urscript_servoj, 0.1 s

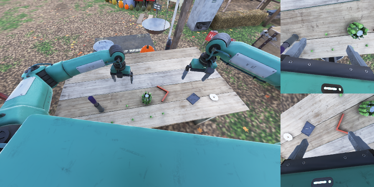R joints 80 54 -79 112 -94 95 -123, 539 -266 357, 0 1 -100, 0 100 1, 110. L joints 66 42 -72 112 -106 97 -114, 525 176 284, 0 0 -100, 0 -100 0, 110. Torso joints 775. Base. Camera 123 8 791, 52 7 -85, 12 -99 0
servoj([1.3971, 0.9485, -1.3727, 1.9518, -1.6446, 1.6597, -2.1518]) # right
rq_move(0) # right
servoj([1.1467, 0.7369, -1.2633, 1.9535, -1.8562, 1.6958, -1.9915]) # left
rq_move(0) # left
set_torso([0.775])
set_base([0.000, 0.000, 0.0000])

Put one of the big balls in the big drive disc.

servoj([1.3978, 0.9481, -1.3730, 1.9525, -1.6451, 1.6608, -2.1526]) # right
set_base([0.016, -0.054, 0.1008])
